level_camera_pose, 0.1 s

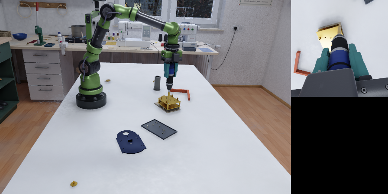R 141 356 1093, 2 100 -1, -90 1 -43, 35. Camera 571, 2 41 91, 100 -4 0
R535589523502600499410501457035

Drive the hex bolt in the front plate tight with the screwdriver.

R535589523501600499410500457000
